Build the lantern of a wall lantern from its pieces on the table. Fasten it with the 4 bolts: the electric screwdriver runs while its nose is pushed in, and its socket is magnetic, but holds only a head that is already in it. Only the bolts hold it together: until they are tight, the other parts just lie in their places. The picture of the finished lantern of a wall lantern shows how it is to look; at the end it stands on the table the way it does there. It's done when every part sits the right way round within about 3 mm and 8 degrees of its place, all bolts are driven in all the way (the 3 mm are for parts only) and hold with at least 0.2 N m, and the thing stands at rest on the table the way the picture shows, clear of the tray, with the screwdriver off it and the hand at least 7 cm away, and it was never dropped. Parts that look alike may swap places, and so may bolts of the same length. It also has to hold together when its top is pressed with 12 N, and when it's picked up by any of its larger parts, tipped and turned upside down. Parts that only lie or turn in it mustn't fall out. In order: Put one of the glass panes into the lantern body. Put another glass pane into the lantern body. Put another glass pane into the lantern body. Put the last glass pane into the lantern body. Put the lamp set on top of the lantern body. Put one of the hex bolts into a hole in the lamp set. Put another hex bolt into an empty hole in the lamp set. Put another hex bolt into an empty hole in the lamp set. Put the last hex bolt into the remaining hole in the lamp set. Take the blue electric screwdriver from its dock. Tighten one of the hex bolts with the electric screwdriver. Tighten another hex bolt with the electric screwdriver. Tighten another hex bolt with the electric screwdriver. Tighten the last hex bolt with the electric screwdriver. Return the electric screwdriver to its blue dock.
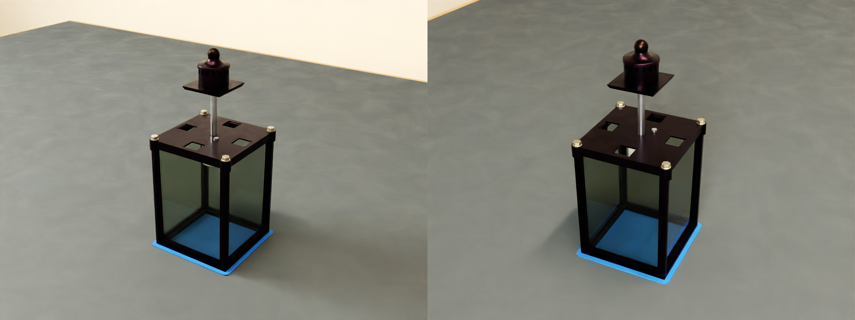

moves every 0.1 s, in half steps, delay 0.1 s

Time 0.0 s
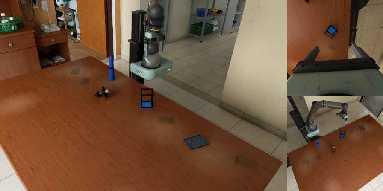C532 R525622565499600500573501568110e528577655

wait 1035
R500492500e500492500
R500478500e500478500
R500464500e500464500
R500454500e500452500
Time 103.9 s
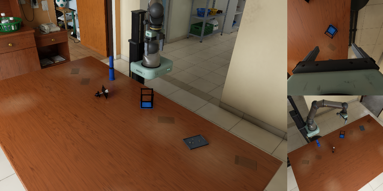C532 R525619565499600500573501568110e528572655

R500446500e500442500
R500440500e500434500
R500436500e500426500
R500436500e500418500
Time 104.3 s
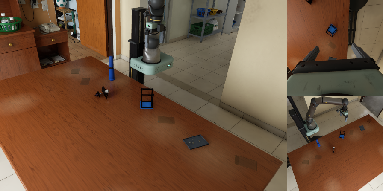C532 R525606566499600499573501568110e528562655

R500440498e500412500
R500446498e500410500
R500456498e500412500
R500468498e500422500
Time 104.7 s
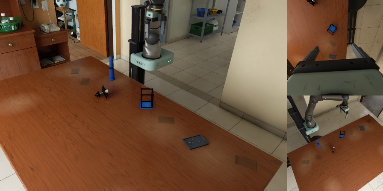C532 R525592566499600499573502568110e528552655

R498482498e500436498
Re500456500
R500500498
hold
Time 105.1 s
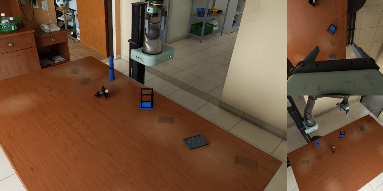C532 R525590565499600500573501568110e528544655

hold
hold
R500498500
hold
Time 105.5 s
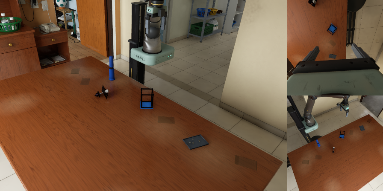C532 R525590565499600500573501568110e528544655

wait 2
B506500500
B518500500
B532500500
B544500501
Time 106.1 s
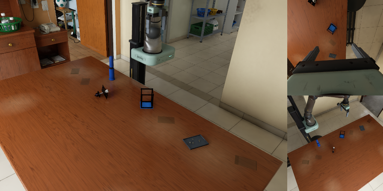C532 R529589562499600500573501568110e533544650

B552500501
B557499500
B558499500
B554500500
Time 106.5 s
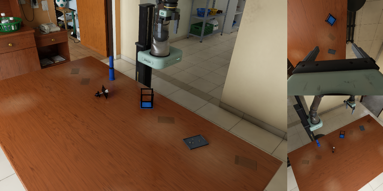C532 R545590544499600500573501568110e549544631

B547500501
B536500501
B522500500
B509500499
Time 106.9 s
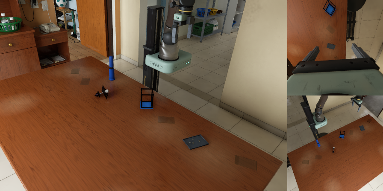C532 R558590530499600500573501569110e561544619

B501500497
B498500491
B499500484
B500500477
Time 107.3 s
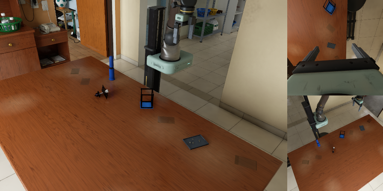C532 R555590530499600500575501567110e559544619

B501500471
B501500465
B501500459
B500500453
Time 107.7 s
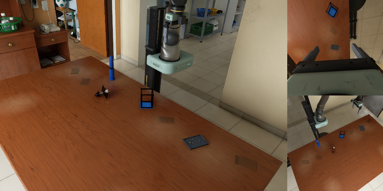C532 R542590530499600500580501560110e554544619

B500500447
B500500442
B500500438
B500500434
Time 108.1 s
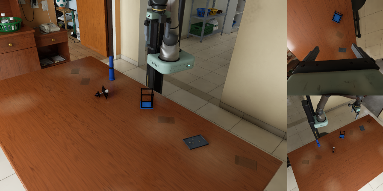C532 R515590535499600500590501543110e545544620

B500500431
B500500427
B500500424
B500500421
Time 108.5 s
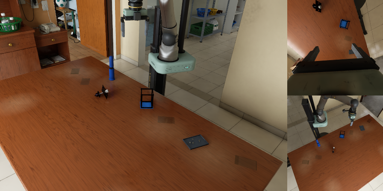C532 R486590548499600500598501522110e534544624

B500500420
B500500419
B500500418
B500500417
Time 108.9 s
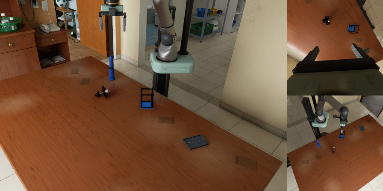C532 R457590569499600501600501497110e522544631

B500500417
B500500418
B500500420
B500500422
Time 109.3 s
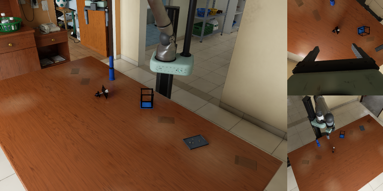C532 R437590594499600501597501474110e513544641

B500500425
B500500428
B500500431
B500500434
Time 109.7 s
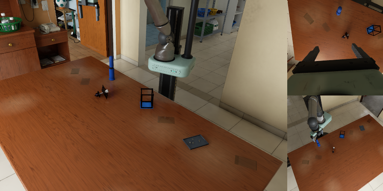C532 R421590627500600501587501451110e507544651

B500500439
B500500444
B500500449
B500500454
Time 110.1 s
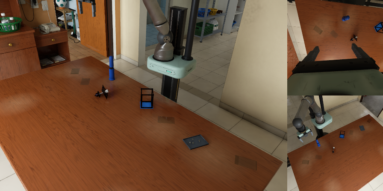C532 R415590652500600501577501436110e505544660

B500500460
B500500465
B500500472
B500500478
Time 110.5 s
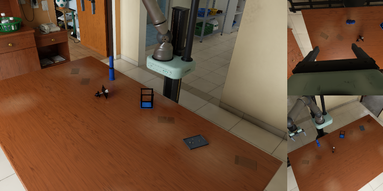C532 R414590667500600501569501428110e504544666

B500500485
B500500492
hold
hold
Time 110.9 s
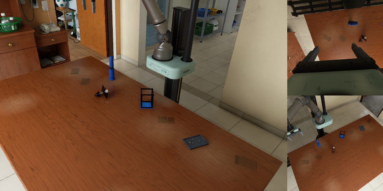C532 R414590671500600501567501426110e504544667

hold
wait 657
R494508501500502500500
R483522503500508500500
R469544504500514500500
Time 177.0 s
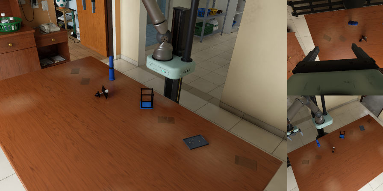C532 R412592672500600501565501424110e502545667

R456564503500520500500
R450576504500522500500
R452582506500522500500
R453584509500520500500
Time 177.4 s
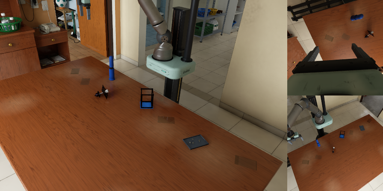C532 R403606672501600501554501416110e492551667

R456588507500518502500
R460590506500518502500
R464588505500516500500
R467588503500516500500
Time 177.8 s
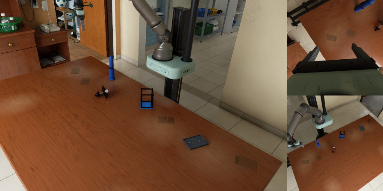C532 R394625674501600501541501409110e482559668

R469590502500514502500
R471592502502512502500
R471596504502512500500
R471598504500512500500
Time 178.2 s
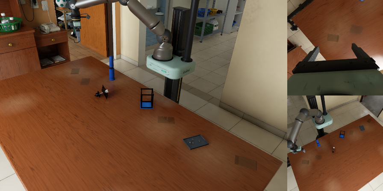C532 R387646674501600501531501405110e474569667

R473596502500512502500
R477596501500512502500
R477594501500510500500
R479594504500508500500
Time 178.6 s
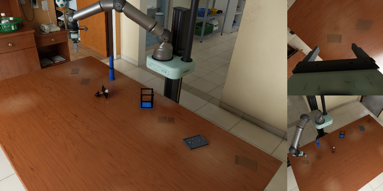C532 R380670675501600501522501402110e465581667

R481594502500508500500
R483592503500510502500
R481592502500510502500
R483580503500506500500
